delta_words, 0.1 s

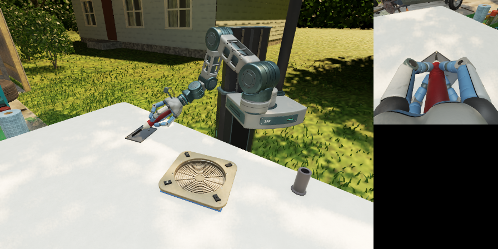R -164 446 894, -81 49 -31, 8 62 78, 27, tips 0 -20 156, 24 0 156, 0 26 156, -23 0 157. Base. Camera 523, 0 47 88, 100 0 0

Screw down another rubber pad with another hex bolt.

R left 5 near 1 tipaway 0 close 15t501520490i460501471m504460471r536502477 B500500500
